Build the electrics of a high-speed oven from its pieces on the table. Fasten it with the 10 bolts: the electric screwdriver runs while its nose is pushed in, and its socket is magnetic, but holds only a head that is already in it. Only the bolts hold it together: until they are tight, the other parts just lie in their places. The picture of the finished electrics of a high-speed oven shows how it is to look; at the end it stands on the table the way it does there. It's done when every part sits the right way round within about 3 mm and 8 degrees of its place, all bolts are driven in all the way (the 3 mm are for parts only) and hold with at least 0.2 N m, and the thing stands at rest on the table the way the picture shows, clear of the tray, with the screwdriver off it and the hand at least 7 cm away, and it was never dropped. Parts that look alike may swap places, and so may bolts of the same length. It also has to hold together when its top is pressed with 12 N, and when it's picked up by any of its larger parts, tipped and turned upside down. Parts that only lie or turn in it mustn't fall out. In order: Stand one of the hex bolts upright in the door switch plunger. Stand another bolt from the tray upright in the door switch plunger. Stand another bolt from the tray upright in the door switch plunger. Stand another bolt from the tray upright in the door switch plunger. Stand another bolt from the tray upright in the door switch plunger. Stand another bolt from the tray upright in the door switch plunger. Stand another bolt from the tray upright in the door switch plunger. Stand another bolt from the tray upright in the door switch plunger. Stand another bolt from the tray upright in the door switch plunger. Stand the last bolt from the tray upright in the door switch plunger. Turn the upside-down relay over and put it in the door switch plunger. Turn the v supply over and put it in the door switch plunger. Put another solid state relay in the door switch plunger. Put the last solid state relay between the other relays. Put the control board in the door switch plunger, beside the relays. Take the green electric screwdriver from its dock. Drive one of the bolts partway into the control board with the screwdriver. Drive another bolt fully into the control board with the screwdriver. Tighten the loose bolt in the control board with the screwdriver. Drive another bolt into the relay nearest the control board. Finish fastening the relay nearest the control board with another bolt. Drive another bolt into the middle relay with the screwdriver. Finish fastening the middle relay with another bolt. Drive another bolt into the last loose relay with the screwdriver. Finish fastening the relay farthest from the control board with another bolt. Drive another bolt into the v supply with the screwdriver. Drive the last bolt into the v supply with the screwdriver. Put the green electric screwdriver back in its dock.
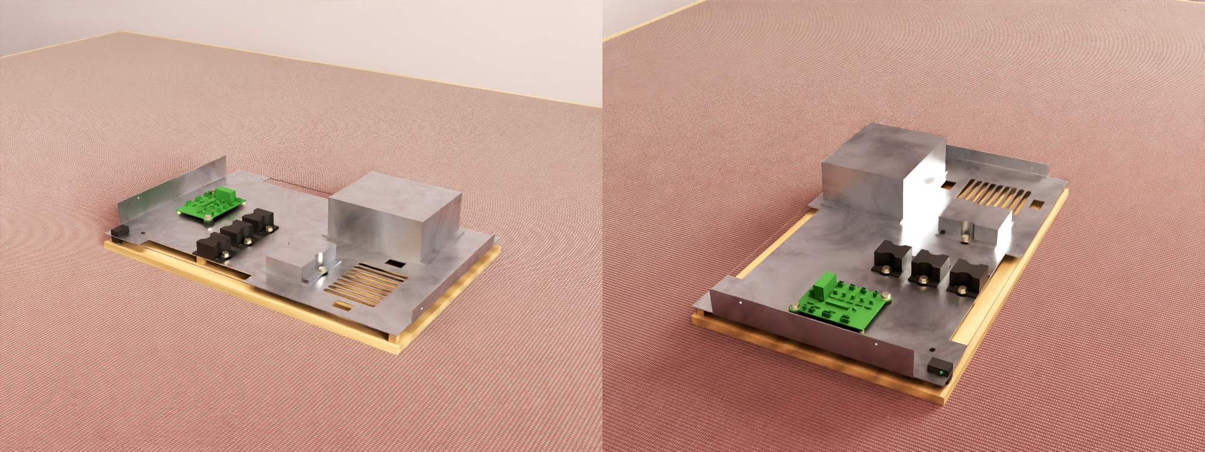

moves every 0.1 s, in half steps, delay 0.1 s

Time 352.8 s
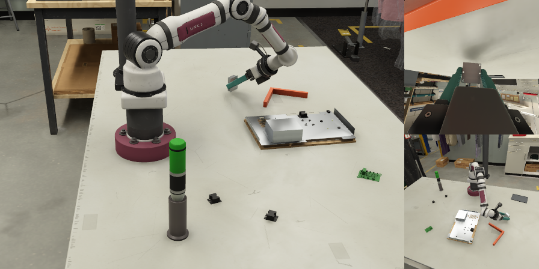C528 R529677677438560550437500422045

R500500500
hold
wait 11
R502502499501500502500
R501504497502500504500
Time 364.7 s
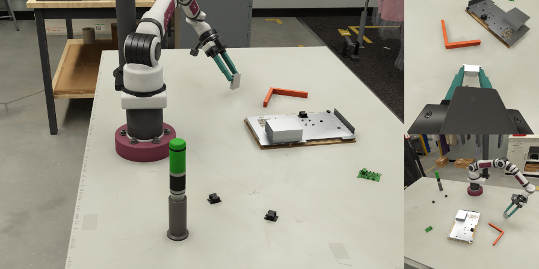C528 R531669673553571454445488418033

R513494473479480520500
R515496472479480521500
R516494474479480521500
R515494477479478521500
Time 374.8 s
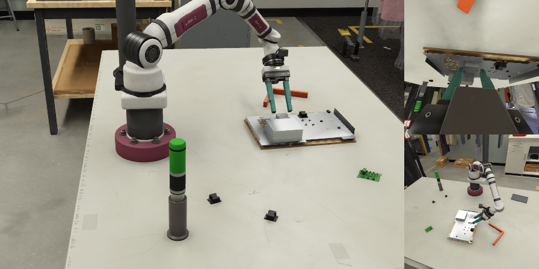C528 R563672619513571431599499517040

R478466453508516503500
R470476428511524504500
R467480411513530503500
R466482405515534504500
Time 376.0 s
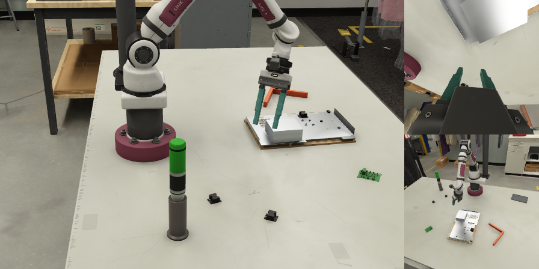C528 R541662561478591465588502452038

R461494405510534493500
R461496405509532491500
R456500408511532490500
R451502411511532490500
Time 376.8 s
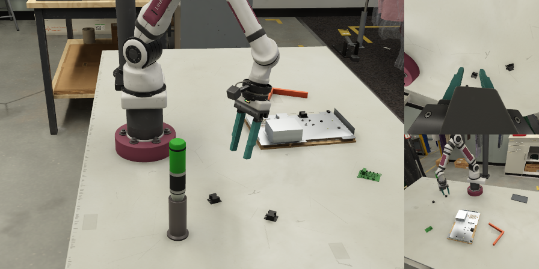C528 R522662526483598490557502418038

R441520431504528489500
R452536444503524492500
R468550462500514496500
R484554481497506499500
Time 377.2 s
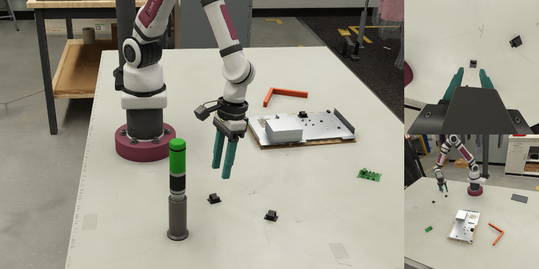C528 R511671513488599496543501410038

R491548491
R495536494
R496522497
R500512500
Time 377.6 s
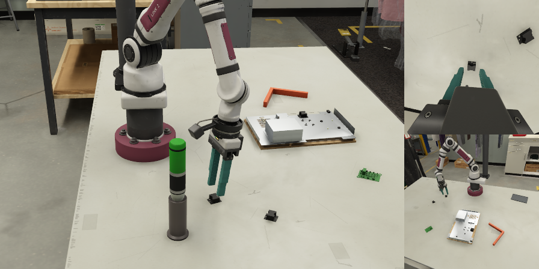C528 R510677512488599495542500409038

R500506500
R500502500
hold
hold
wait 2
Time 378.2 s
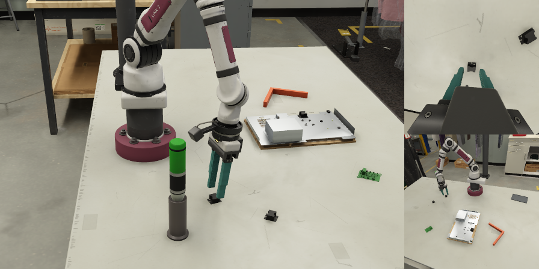C528 R510678512488599494542500409038

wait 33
R500500500500500500493
R500504500
R498508501
R497512499
R497516499499498498500
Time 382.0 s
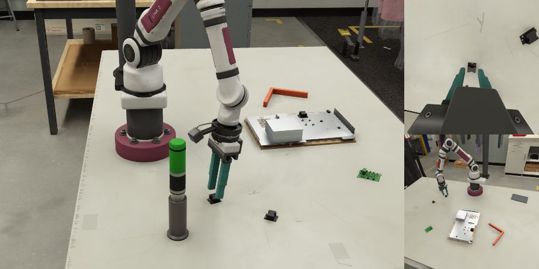C528 R510680512488599495542500409031

R499518498
R497516499
R497512499
R500508500
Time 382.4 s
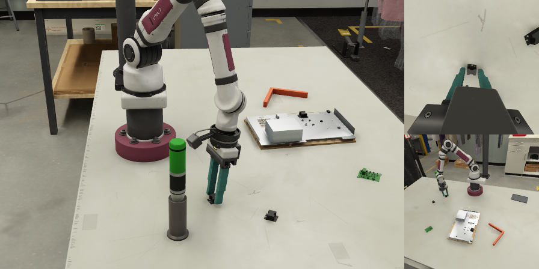C528 R509683512488599494543500410031

R500504500
hold
hold
R500500500500500500492
hold
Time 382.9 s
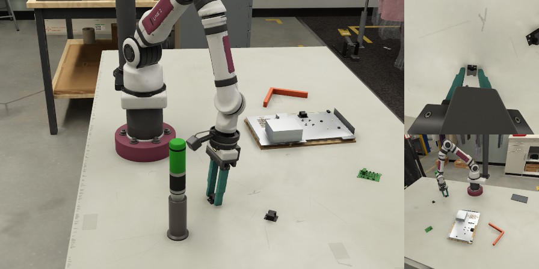C528 R509684512489599494543500410030

hold
R500500500500500500492
hold
hold
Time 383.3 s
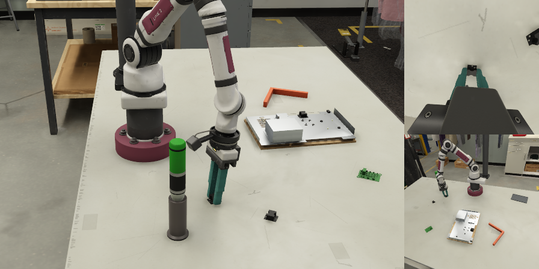C528 R509684512489599494543500410022

hold
R500500500500500500492
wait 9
R500498500
R500494500
R502490499
R502478499
R502462499
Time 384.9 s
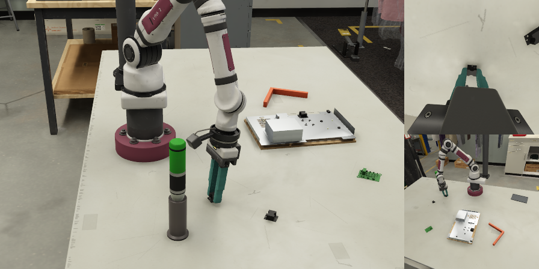C528 R510681512489599494543499410022

R507446501500502500500
R519436506501504502500
R544442516503506501500
R567456527503506501500
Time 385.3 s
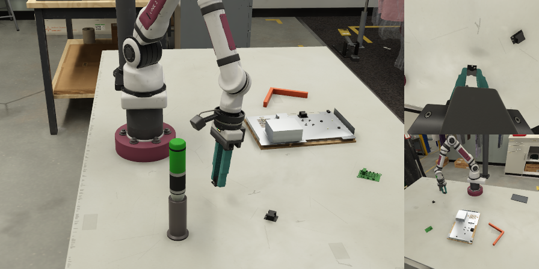C528 R514668514488599494541500409022

R582476535502506499500
R591490539502506499500
R592498546502506499500
R590500554501506497500
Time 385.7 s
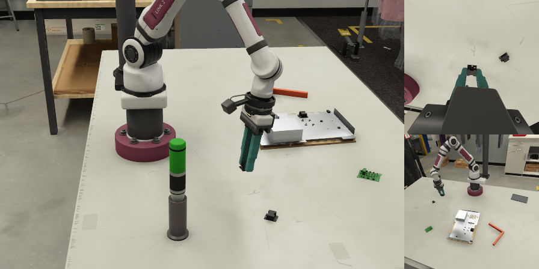C528 R535665523487599495536500407022

R585500563501506497500
R580500570503506496500
R576502576503506496500
R573502582502506499500
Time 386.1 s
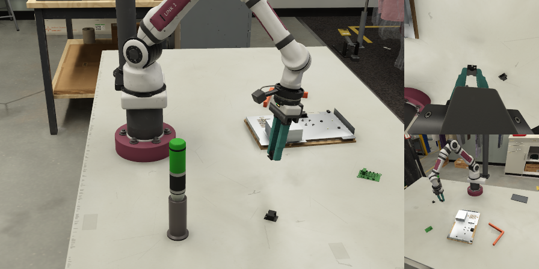C528 R550665537487599495533500405022

R565502586502506499500
R560500588504506498500
R556502590504508498500
R554506589502508499500
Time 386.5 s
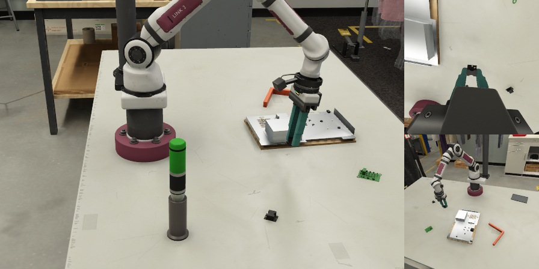C528 R563665555486599496528500404022

R551508593502506499500
R550508596501506497500
R548508597501506497500
R544508597504506498500
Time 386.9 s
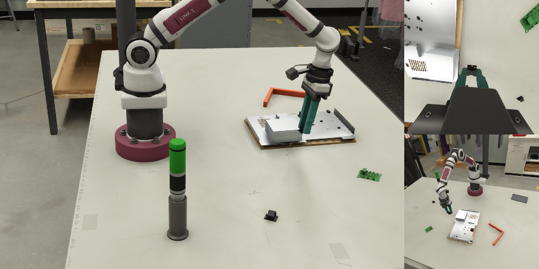C528 R574666575486599496524500403022

R539514595504506498500
R535520597502506499500
R529524597502506499500
R523526591
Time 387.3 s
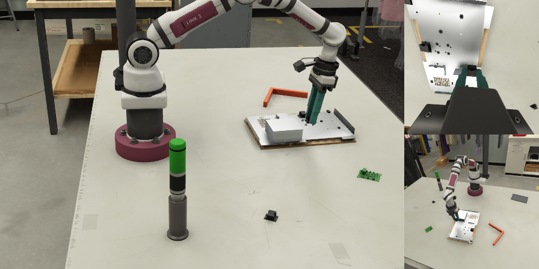C528 R581669596486599497519500402022

R518526576
R512526559
R508524538
R505522520
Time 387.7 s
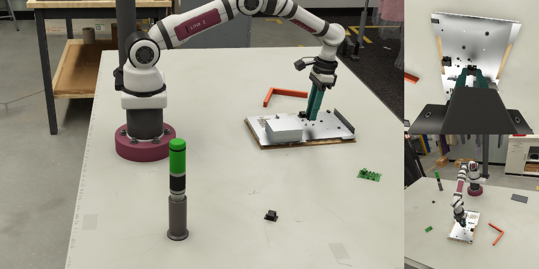C528 R584674609486599498519501402022

R502518508
R502512504
R501506502
hold
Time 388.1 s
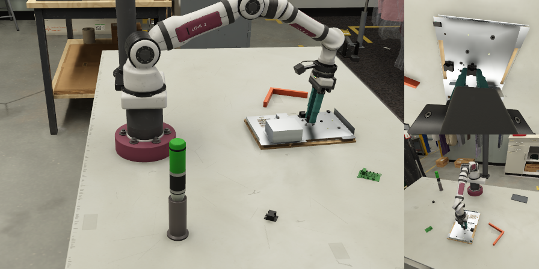C528 R584677610486599498519501402022

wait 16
R500502500
R499506498497500499500
R499508498
R499510498497502499500
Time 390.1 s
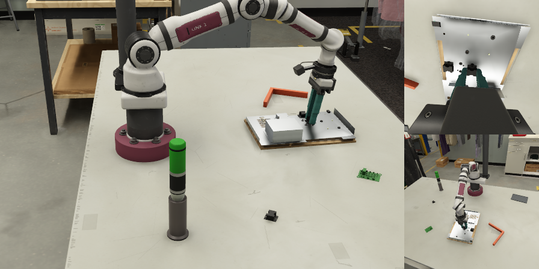C528 R584678610487599497519500402022

R499510498
R500508500499500498500
R500506500
R500504500
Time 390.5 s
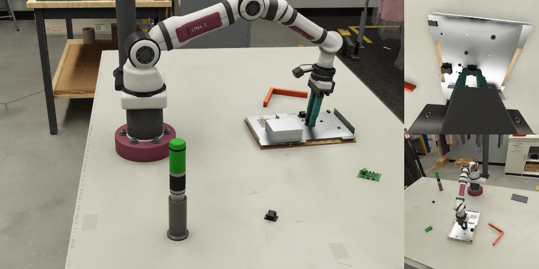C528 R584680610488599496518499402022

hold
hold
hold
hold
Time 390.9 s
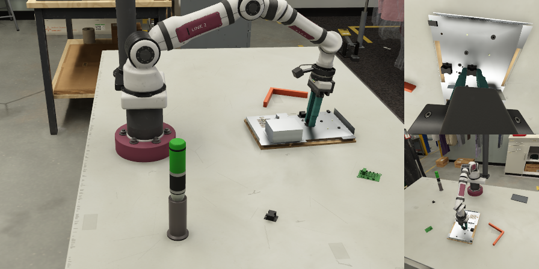C528 R584680610487599496518499402022

hold
hold
hold
R500502500
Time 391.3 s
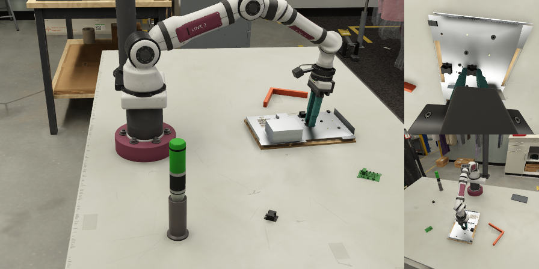C528 R584680610487599496518499402022

R499502498500500500514
R499502498500500500507
R499500503
hold
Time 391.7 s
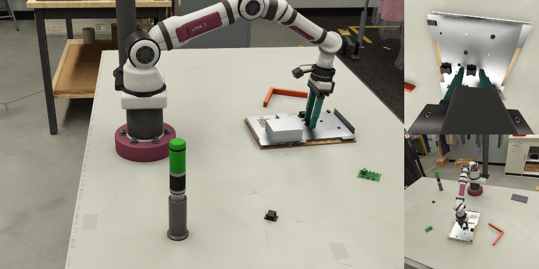C528 R584680609487599496518499402035

R500500500
hold
hold
hold
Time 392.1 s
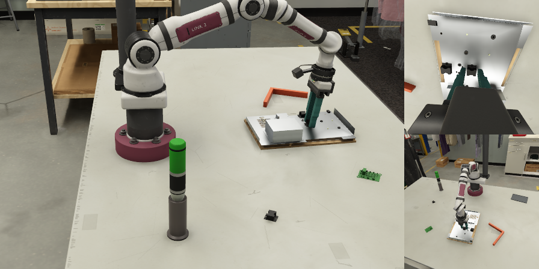C528 R584680609488599496518499402029

hold
hold
hold
hold
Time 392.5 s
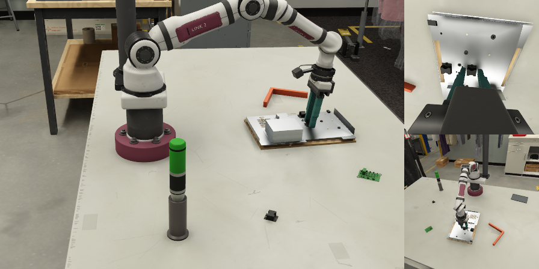C528 R584680609488599496518499402029

hold
hold
hold
hold
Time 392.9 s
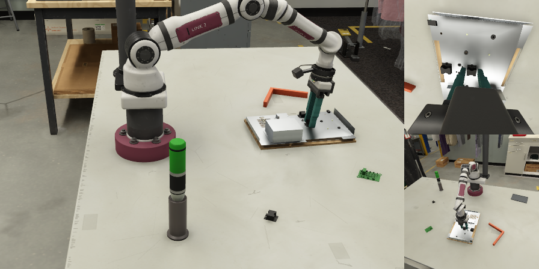C528 R584680609488599496518499402029

hold
hold
hold
hold
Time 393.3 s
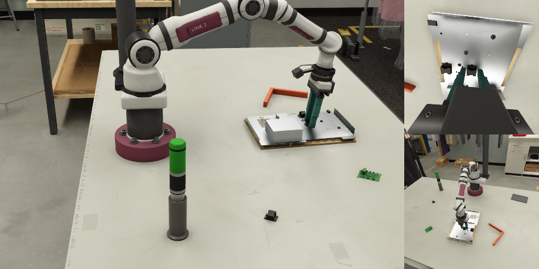C528 R584680609488599496518499402029

hold
hold
hold
hold
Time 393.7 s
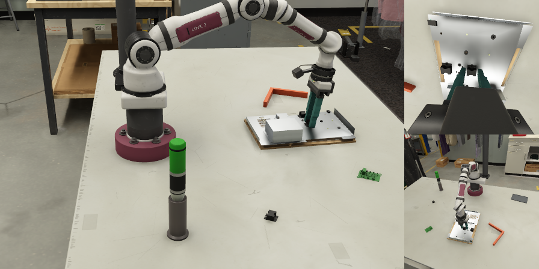C528 R584680609488599496518499402029

hold
hold
hold
hold
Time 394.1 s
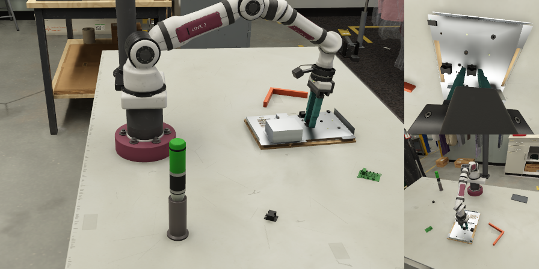C528 R584680609488599496518499402029

hold
hold
hold
hold
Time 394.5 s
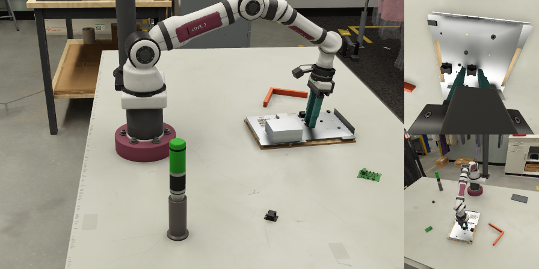C528 R584680609488599496518499402029

hold
hold
hold
hold
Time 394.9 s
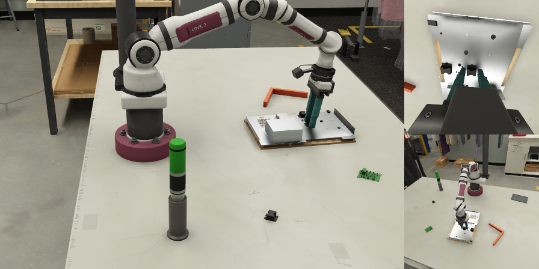C528 R584680609488599496518499402029

hold
hold
hold
hold
hold
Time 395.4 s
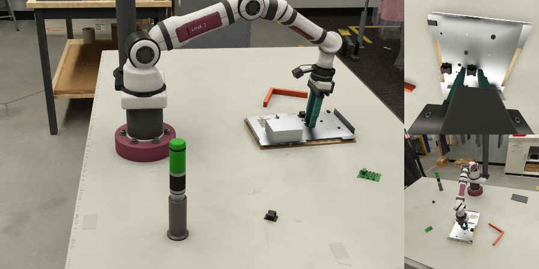C528 R584680609488599496518499402029

hold
hold
hold
hold
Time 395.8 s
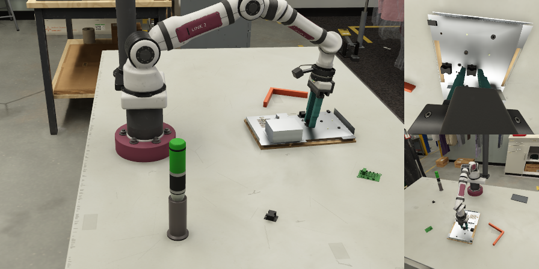C528 R584680609488599496518499402029

hold
hold
hold
hold
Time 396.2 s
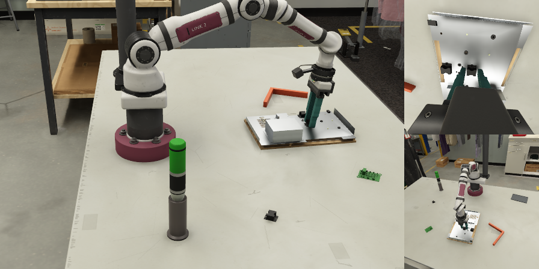C528 R584680609488599496518499402029

hold
hold
hold
hold
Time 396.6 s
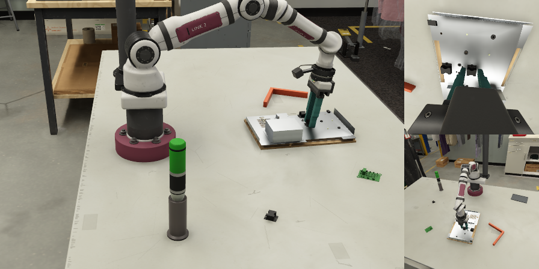C528 R584680609488599496518499402029

hold
hold
hold
hold
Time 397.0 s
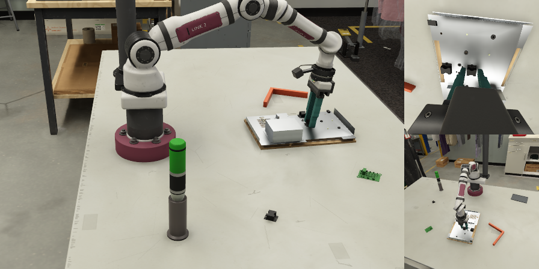C528 R584680609488599496518499402029

hold
hold
hold
hold
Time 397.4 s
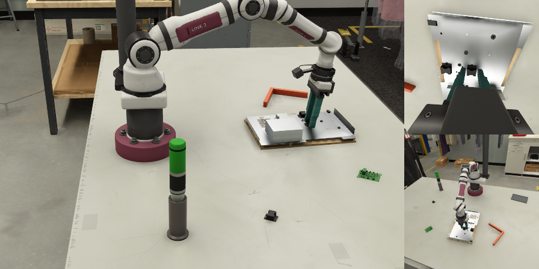C528 R584680609488599496518499402029

hold
hold
hold
hold
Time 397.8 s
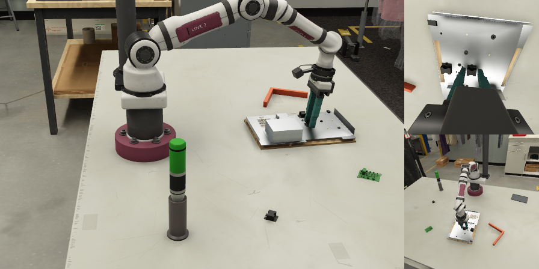C528 R584680609488599496518499402029

hold
hold
hold
hold
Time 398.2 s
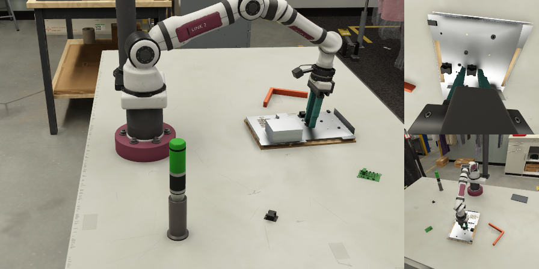C528 R584680609488599496518499402029

hold
hold
hold
hold
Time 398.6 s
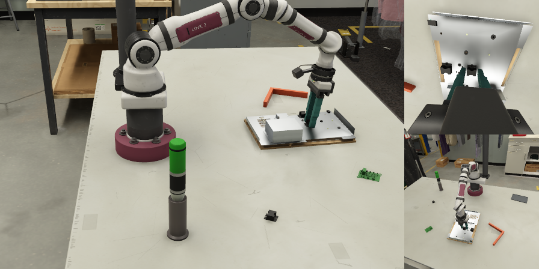C528 R584680609488599496518499402029

hold
hold
hold
hold
hold
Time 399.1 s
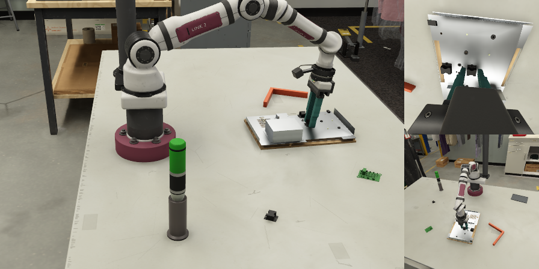C528 R584680609488599496518499402029

hold
hold
hold
hold
hold
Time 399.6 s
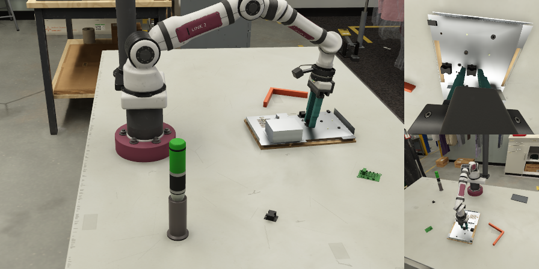C528 R584680609488599496518499402029

hold
hold
hold
hold
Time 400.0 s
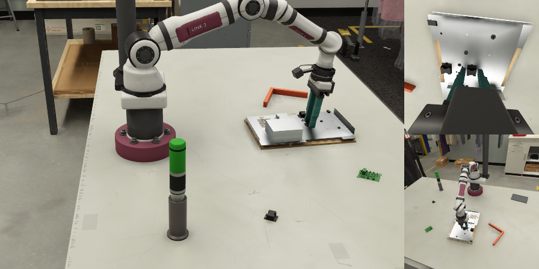C528 R584680609488599496518499402029

hold
hold
hold
hold
